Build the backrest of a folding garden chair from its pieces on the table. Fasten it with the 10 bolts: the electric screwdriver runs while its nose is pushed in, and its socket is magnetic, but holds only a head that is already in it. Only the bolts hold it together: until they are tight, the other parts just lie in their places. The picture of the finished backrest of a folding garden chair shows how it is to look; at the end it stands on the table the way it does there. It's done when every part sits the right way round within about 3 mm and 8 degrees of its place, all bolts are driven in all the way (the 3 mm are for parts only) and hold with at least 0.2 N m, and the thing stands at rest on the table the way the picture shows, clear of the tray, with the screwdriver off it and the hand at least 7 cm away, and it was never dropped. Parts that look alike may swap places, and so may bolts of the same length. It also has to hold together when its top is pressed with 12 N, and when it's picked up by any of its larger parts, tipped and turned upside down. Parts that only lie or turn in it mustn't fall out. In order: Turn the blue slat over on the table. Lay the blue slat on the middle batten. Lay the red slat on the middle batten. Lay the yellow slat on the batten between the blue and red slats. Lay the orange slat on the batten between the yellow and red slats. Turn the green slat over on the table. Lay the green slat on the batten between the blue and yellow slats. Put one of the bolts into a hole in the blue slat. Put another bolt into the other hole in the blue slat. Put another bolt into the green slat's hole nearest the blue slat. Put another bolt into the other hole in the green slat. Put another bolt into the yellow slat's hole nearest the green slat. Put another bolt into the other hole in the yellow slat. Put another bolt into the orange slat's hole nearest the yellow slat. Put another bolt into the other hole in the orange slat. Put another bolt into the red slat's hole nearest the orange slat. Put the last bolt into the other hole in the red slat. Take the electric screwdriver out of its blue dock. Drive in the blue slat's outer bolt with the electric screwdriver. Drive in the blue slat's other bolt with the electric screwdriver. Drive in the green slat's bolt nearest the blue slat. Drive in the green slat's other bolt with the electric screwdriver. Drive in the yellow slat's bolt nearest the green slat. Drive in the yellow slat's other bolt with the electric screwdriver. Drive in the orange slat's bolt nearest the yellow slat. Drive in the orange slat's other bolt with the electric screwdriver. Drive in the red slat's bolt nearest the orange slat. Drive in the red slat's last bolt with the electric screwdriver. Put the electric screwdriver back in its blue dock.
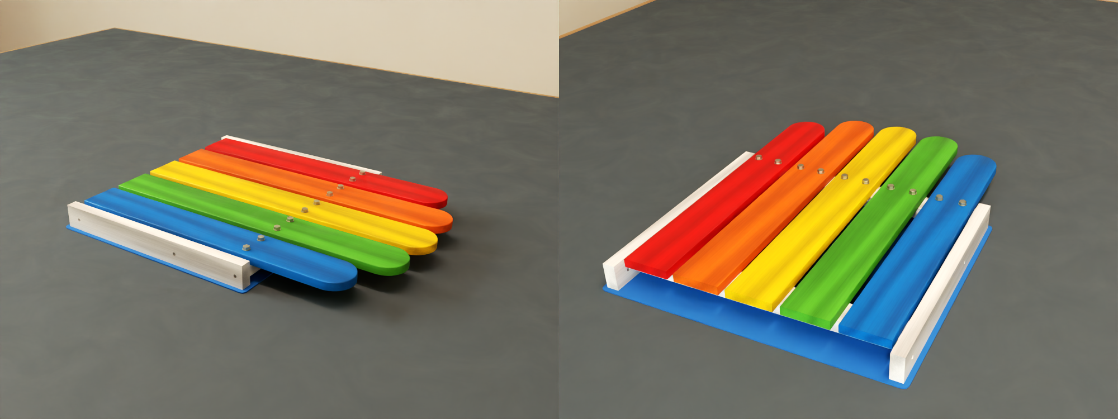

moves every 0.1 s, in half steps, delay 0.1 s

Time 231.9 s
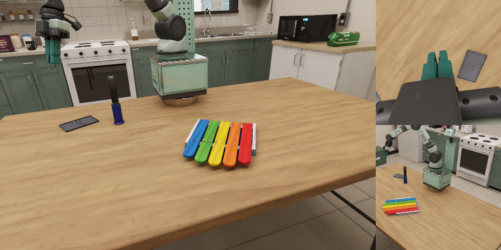C526 R385527438492597476405500531006e437437510

R554462435529484491500
R561476436530482493500
R565488440530482493500
R573494439532484493500
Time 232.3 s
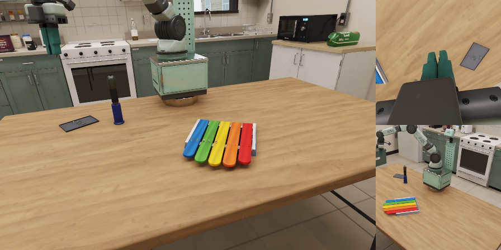C526 R400520422500600500401500516006e439447495

R578498447532486495500
R587500458532488495500
R594502472530490495500
R597504487526492498500
